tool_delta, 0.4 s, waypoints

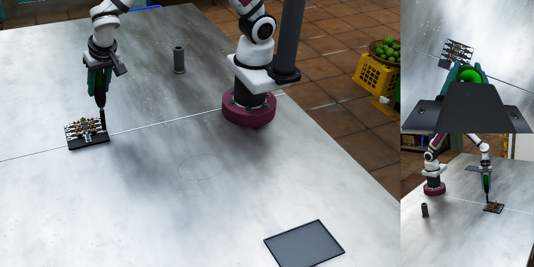R -281 581 903, -27 94 23, 79 8 60, 31. Camera 728, 0 63 77, 100 0 0

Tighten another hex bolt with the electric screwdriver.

R496493499495502497469
